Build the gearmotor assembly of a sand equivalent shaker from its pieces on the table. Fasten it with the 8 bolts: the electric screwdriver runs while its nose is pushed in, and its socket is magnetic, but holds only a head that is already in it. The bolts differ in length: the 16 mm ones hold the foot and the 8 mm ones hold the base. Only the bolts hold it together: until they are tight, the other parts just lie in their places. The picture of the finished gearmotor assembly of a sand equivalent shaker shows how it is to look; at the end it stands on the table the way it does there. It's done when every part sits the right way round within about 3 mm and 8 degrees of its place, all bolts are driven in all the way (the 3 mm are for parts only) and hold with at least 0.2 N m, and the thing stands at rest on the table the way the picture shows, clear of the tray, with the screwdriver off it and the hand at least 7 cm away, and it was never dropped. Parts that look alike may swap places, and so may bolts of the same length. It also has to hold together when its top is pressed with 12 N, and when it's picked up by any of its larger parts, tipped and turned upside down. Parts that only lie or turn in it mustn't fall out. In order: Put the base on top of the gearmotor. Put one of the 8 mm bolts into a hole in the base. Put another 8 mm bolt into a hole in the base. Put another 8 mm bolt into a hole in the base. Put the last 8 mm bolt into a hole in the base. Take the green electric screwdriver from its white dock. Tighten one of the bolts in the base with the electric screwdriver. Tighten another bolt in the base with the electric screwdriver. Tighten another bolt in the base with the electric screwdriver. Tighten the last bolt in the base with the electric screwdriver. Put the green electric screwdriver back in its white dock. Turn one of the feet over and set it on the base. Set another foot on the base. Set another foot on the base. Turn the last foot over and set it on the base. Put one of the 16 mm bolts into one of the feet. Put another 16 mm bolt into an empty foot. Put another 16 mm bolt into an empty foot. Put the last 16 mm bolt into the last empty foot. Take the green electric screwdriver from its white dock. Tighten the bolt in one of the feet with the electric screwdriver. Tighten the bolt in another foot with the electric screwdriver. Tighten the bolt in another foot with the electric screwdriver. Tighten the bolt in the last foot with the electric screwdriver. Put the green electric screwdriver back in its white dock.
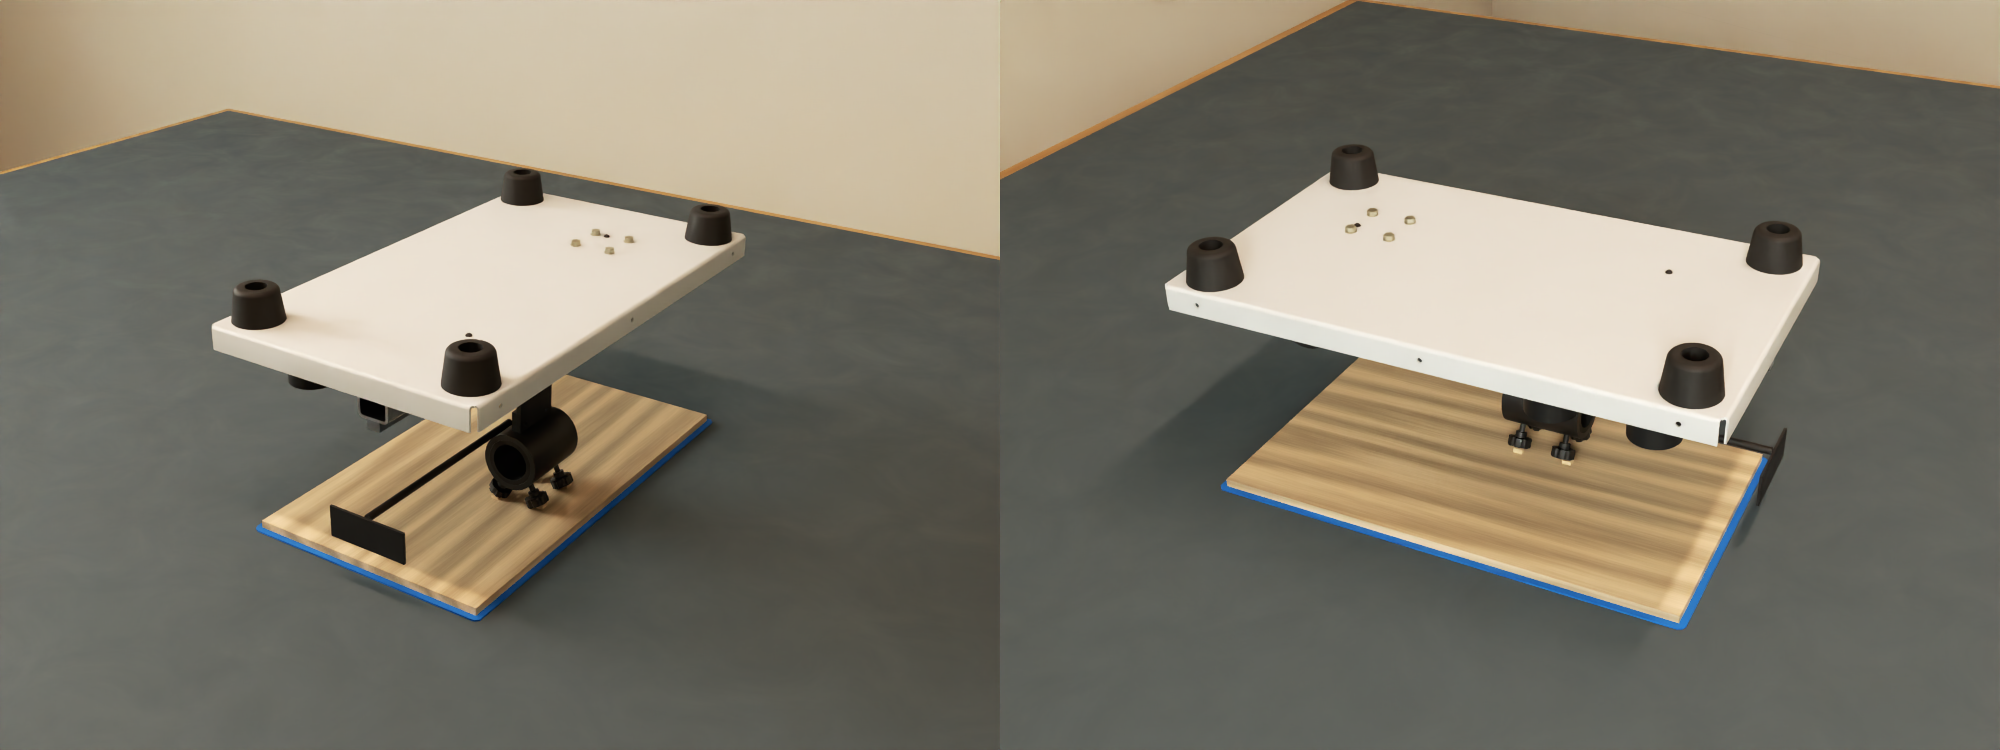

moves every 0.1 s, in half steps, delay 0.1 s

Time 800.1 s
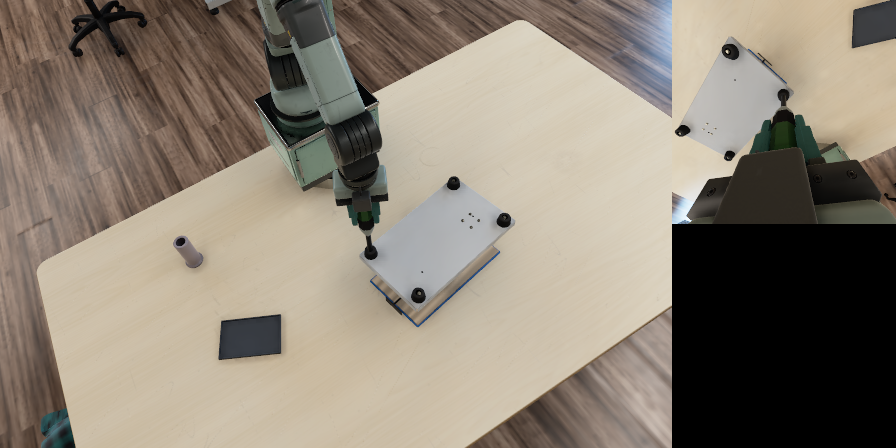C556 R487702386500600500400500497031e461592444

hold
Re512502500
hold
hold
hold
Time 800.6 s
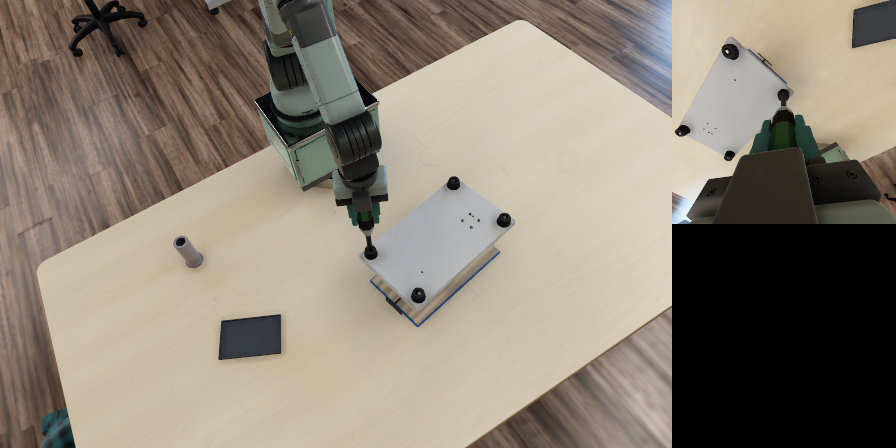C556 R487702386500600500400500497031e462592444

hold
R500508500
hold
hold
hold
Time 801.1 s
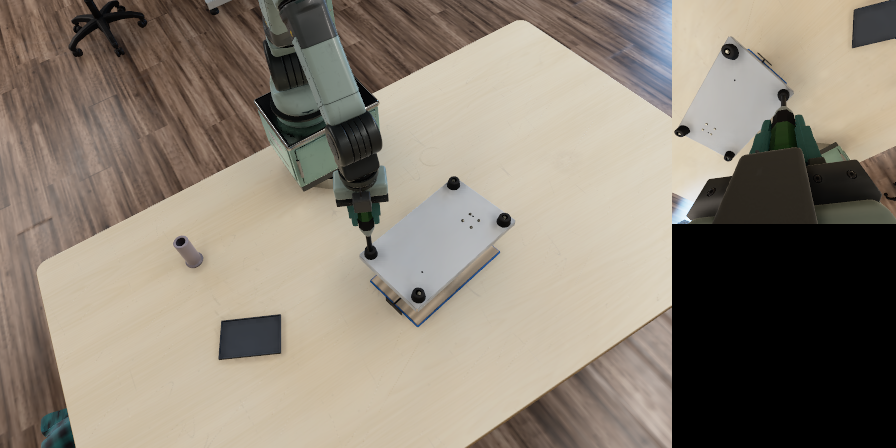C556 R487703386500600500400500497031e462592444

hold
R498508502
hold
hold
hold
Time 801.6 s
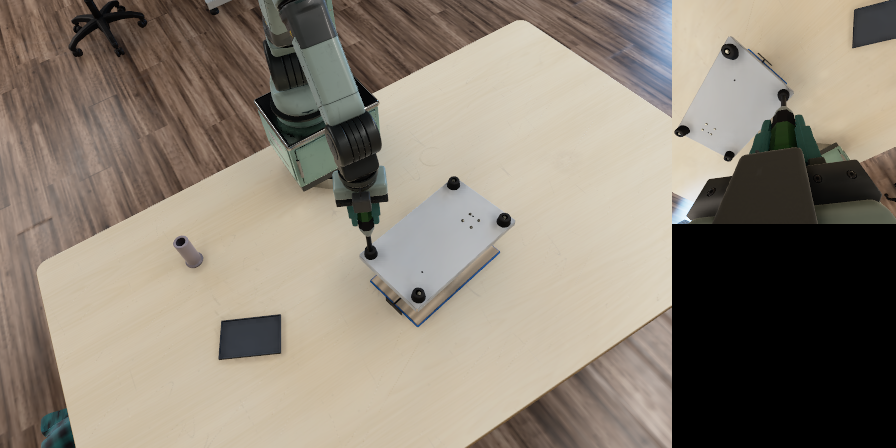C556 R487703386500600500400500497031e462592444

R500508500
hold
hold
hold
hold
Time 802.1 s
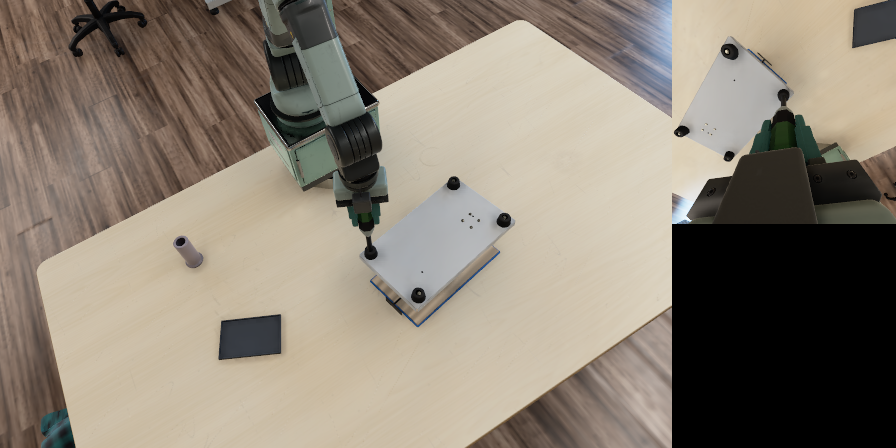C556 R487703386500600500400500497031e462592444

R500508502
hold
hold
hold
R498508500
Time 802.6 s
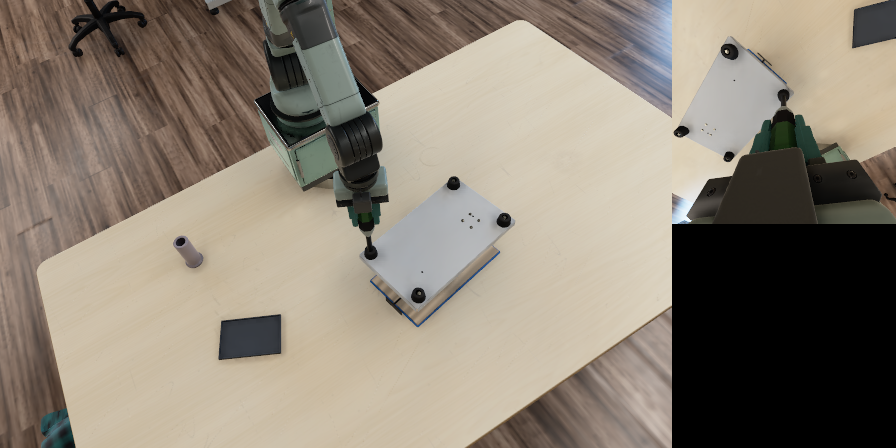C556 R487703386500600500400500497031e462592444

hold
hold
R500508502
hold
hold
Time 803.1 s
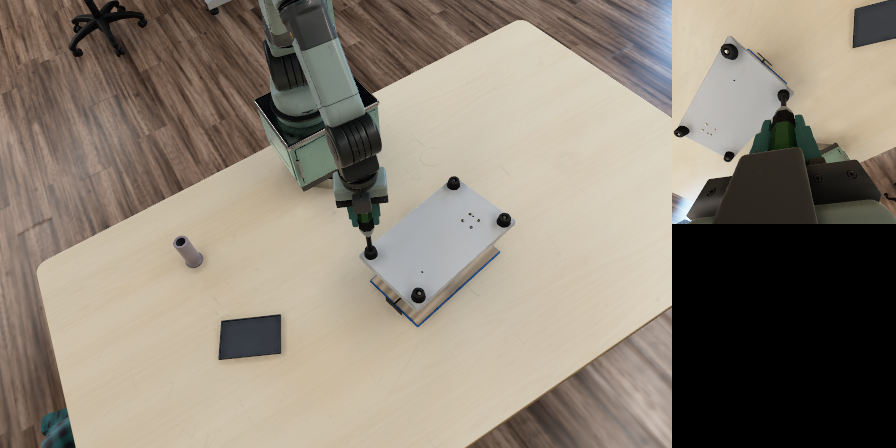C556 R487703386500600500400500497031e462592443

hold
hold
hold
R500508500
hold
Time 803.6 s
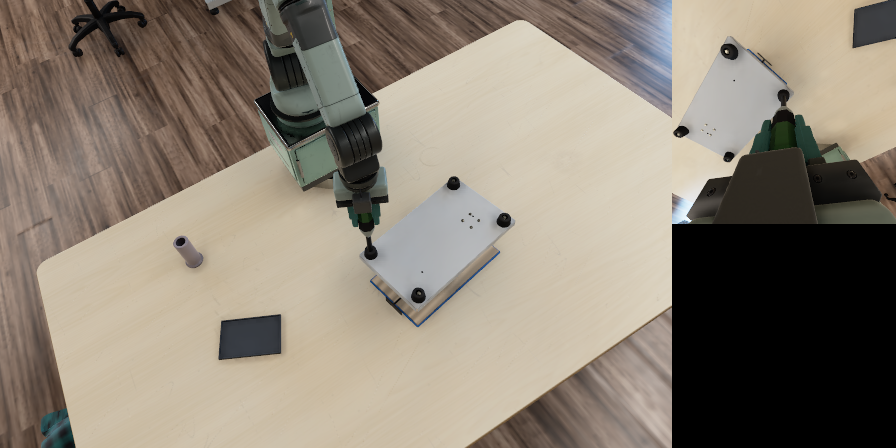C556 R487704386500600500400500497031e462592444

R500508502
R498508502
hold
hold
hold
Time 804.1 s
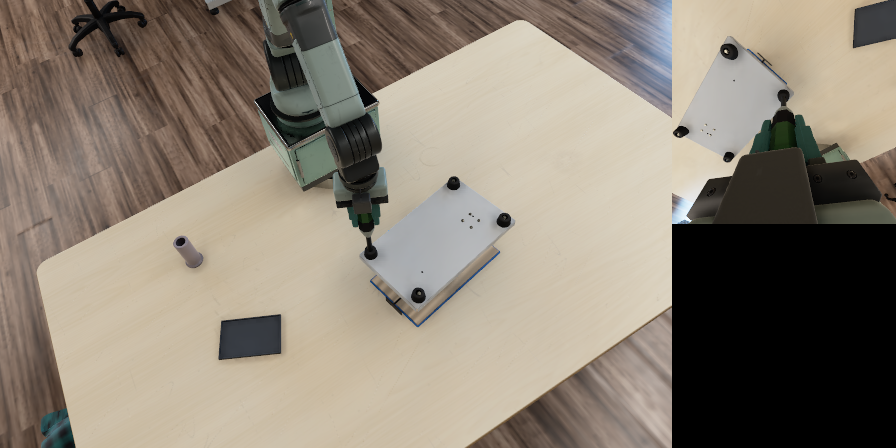C556 R487704386500600500400500497031e462592443

R500508502
hold
R500508502500502500500
hold
hold
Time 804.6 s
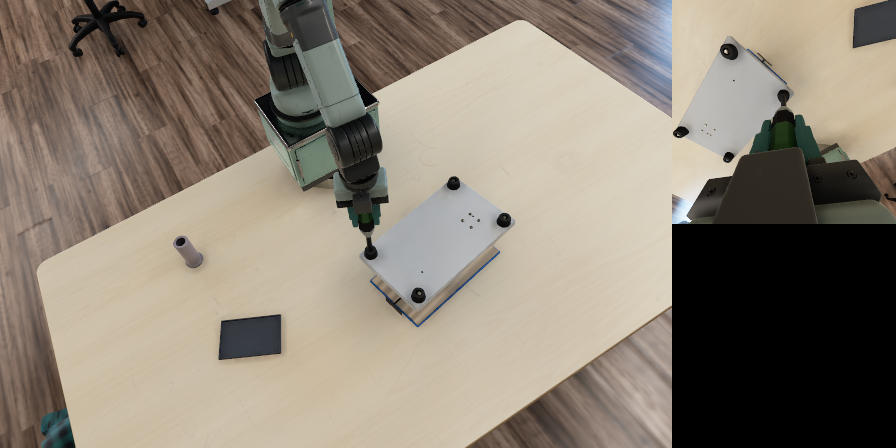C556 R487704386500600500400500497032e462592443

hold
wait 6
Re526502503
hold
R500508502
hold
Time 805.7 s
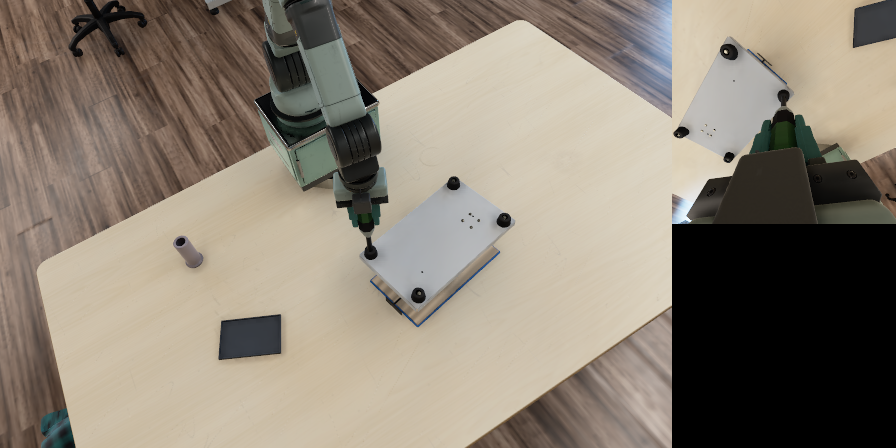C556 R487704386500600500400500497032e465592445

hold
hold
hold
hold
hold
hold
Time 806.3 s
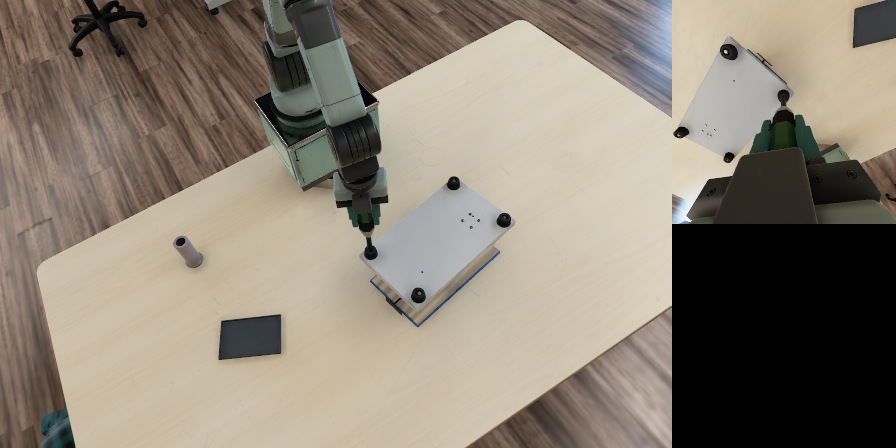C556 R487704386500600500400500497032e465592445

hold
hold
hold
hold
hold
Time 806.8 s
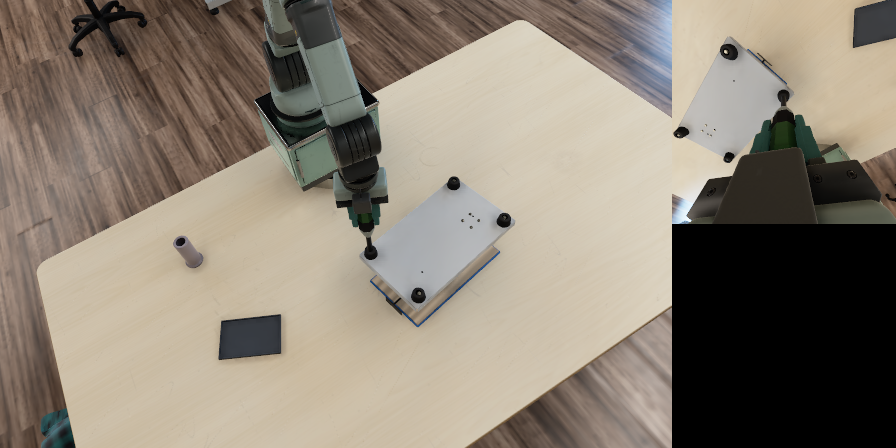C556 R487704386500600500400500497031e465592445

hold
hold
hold
hold
hold
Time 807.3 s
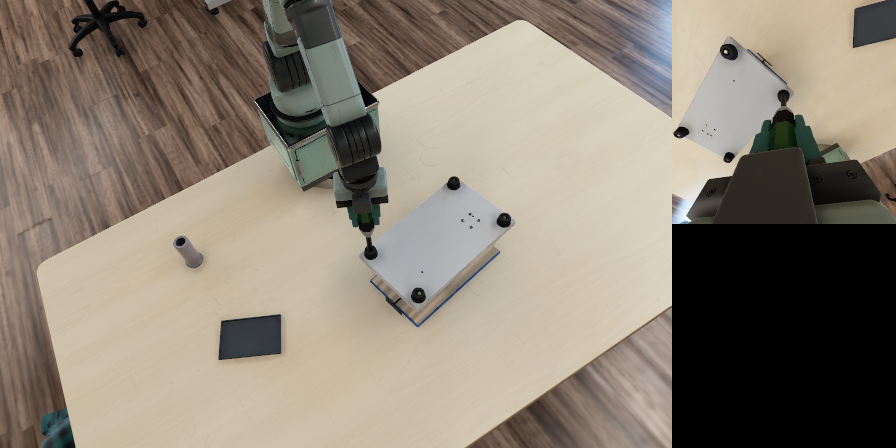C556 R487704386500600500400500497031e465592445

hold
hold
hold
hold
hold
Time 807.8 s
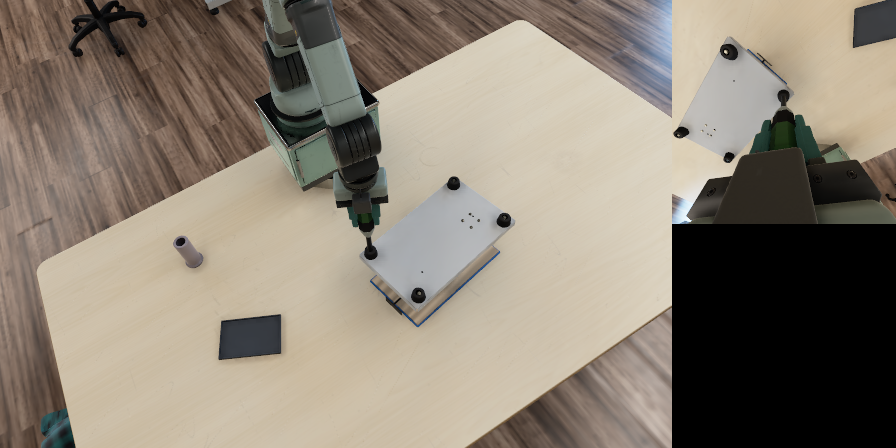C556 R487704386500600500400500497031e465592445

hold
hold
hold
hold
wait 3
R500510500
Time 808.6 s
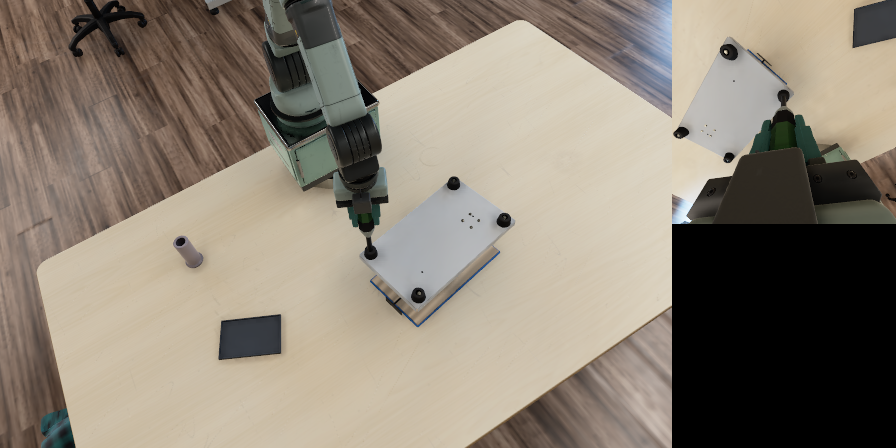C556 R487704386500600500400500497031e465592445

R500508500
hold
hold
hold
hold
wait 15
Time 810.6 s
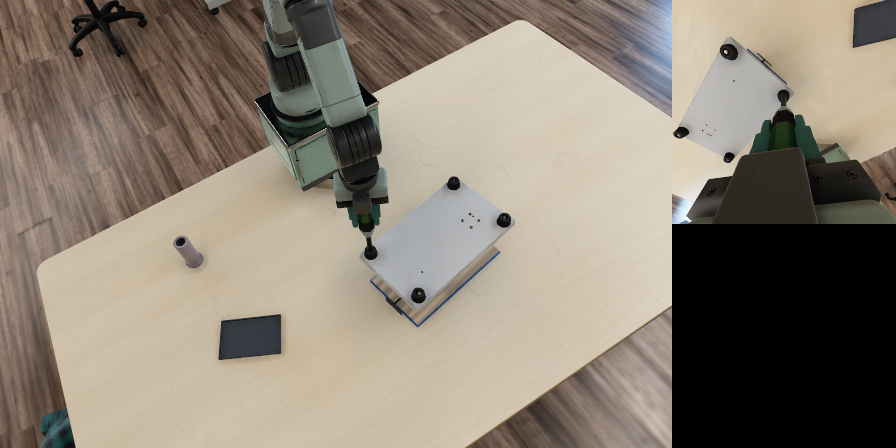C556 R487704386500600500400500497031e465592444

hold
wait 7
R498506502
R498498502
R498486504
R498478504
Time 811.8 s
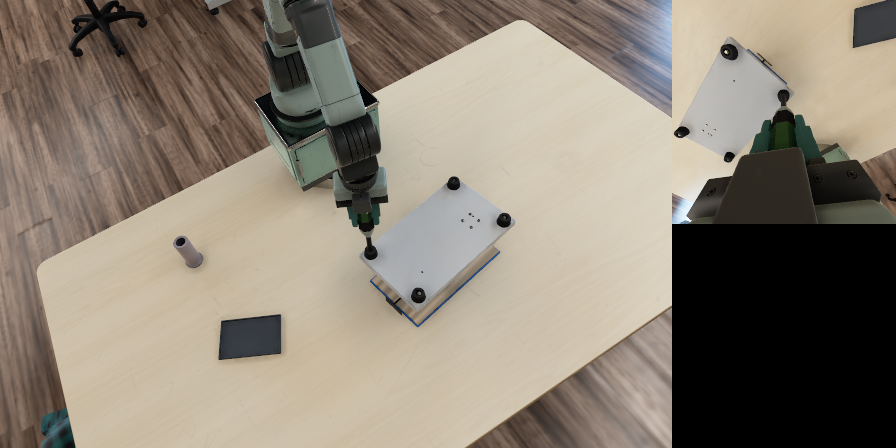C556 R487703386501600500400501497031e465592445

R500466500
R510452492
R523446475
R542450450
R557464432
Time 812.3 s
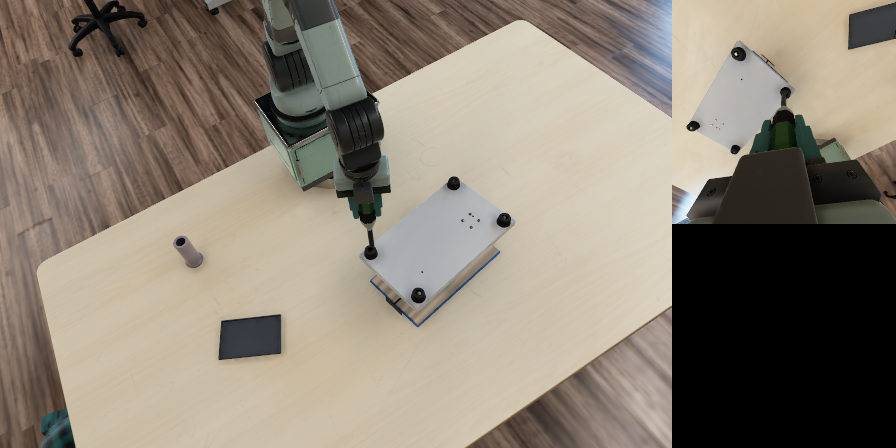C556 R489693384500600500400500497031e464591448

R567486423
R567504423
R561520428
R550530438
R532536459
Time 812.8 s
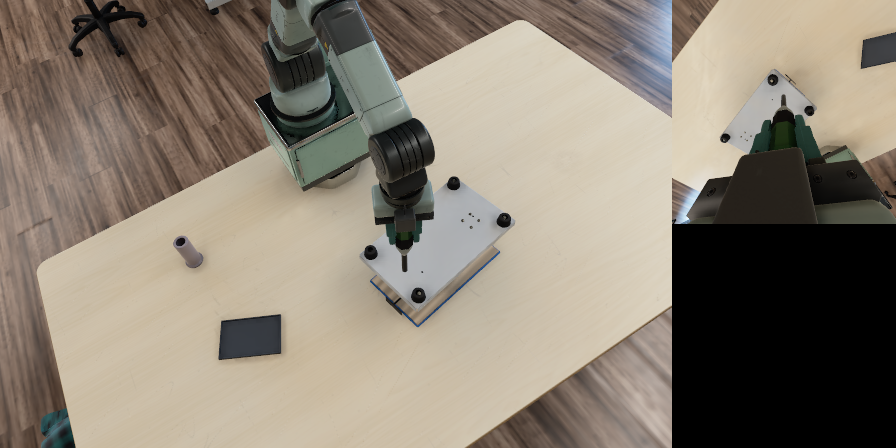C556 R506691364500600500400500497031e474601432

R517534481
R508526494
R502518500
hold
hold
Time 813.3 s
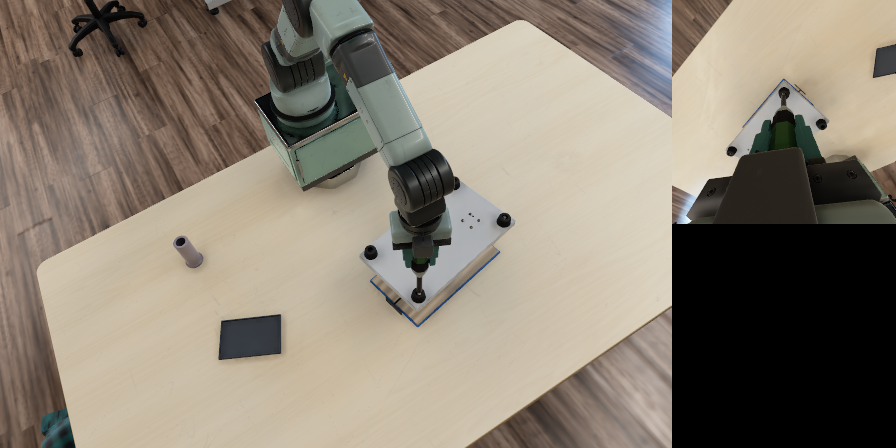C556 R511699359500600500400500497031e478607426

hold
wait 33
R500500498
R498506498
R498510500
R498510500
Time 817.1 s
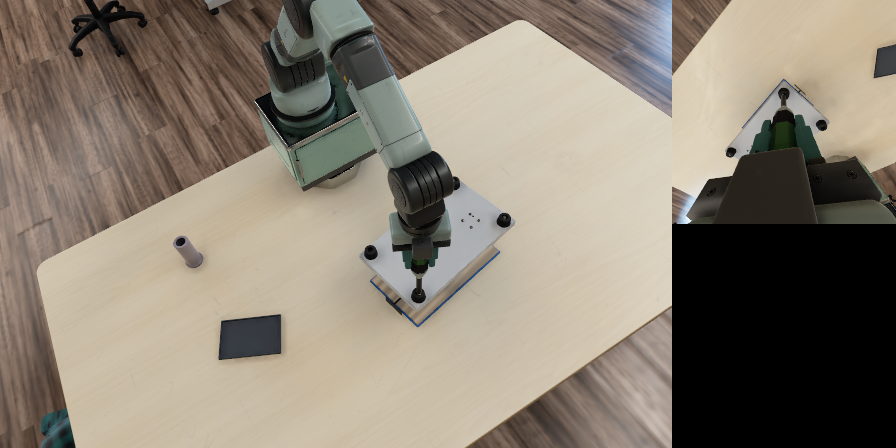C556 R511700358500600500400500497031e478607425

R500510500
hold
R500506500
hold
hold
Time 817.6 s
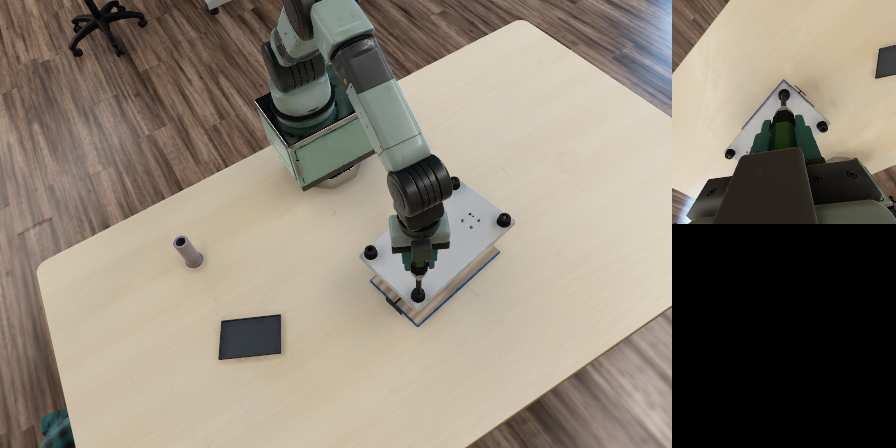C556 R510701358500600500400500497031e478607425

R500506500
hold
R500506500
R500506500
R500508500
hold
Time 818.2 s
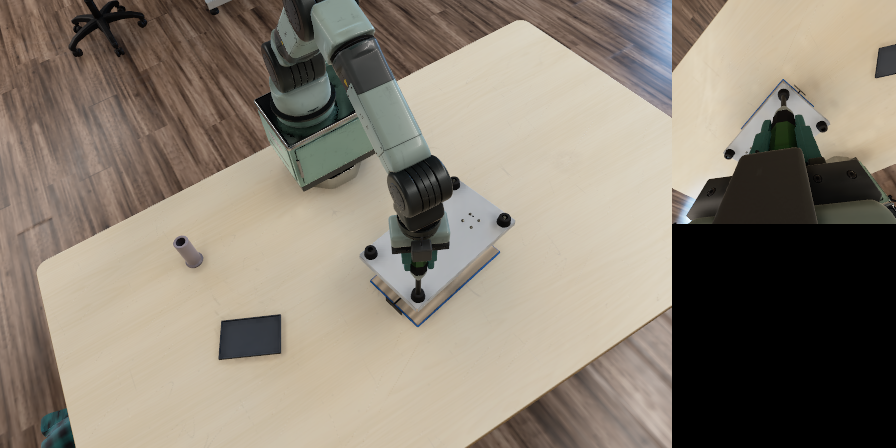C556 R510702359500600500400500497031e478608425

hold
hold
hold
hold
R502508502
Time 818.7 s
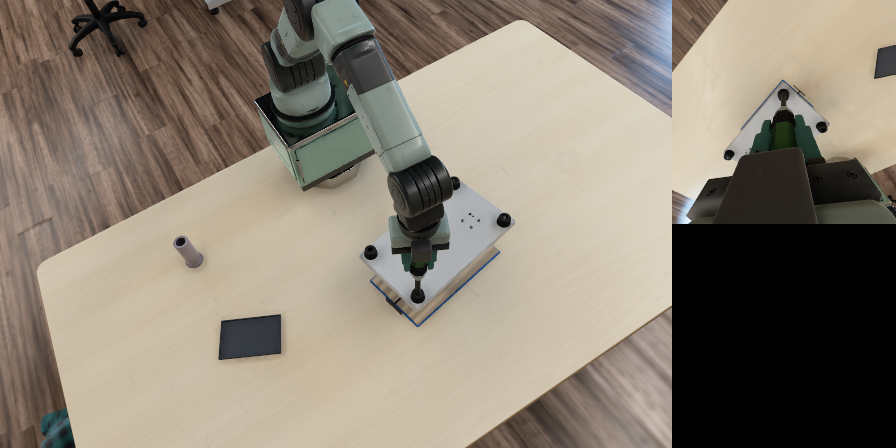C556 R510702358500600500400500497031e478608425

hold
hold
hold
hold
hold
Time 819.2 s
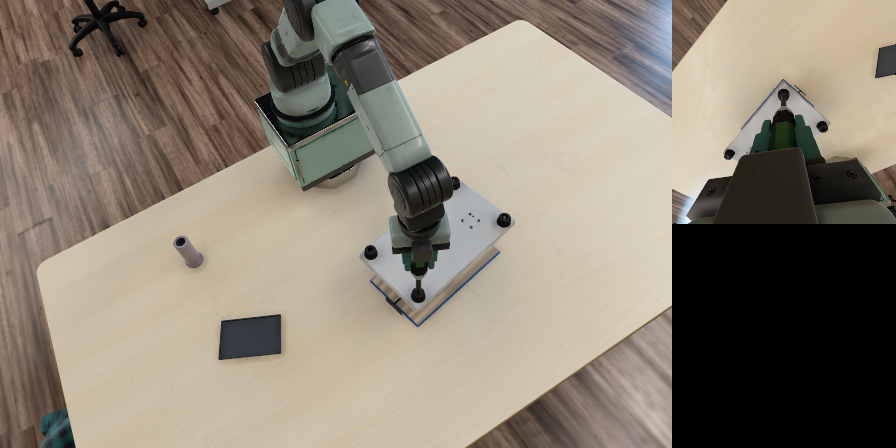C556 R510702359500600500400500497031e478608425

Re508502502
hold
hold
hold
R500506500
